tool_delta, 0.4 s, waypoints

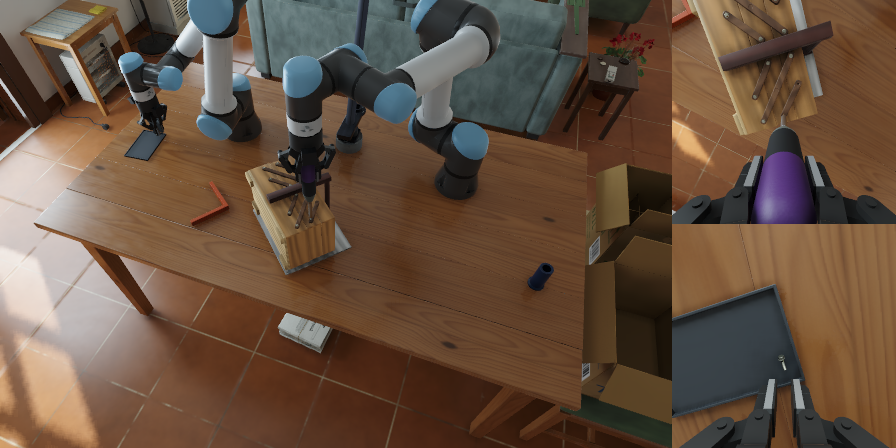R -665 1119 1294, 0 100 1, 52 -1 85, 12. L -64 788 747, 0 100 0, 98 0 18, 35. Camera 1169, 0 80 60, 100 0 0

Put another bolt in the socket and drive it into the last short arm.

R500500500 L500500506500500500490
